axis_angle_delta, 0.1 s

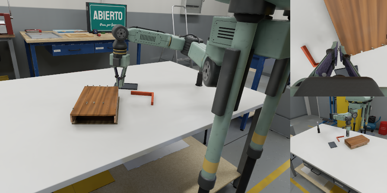R 683 155 107, 0 0 -100, 77 64 0, 5. Base. Camera -174 598 460, 75 -53 -40, -56 -83 5

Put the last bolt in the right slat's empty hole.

position: -1.2 0.2 -0.4; rotation: 0.02 0.03 1.00 9.0; gripper: 0.6
base: 0.0 0.0 0.0
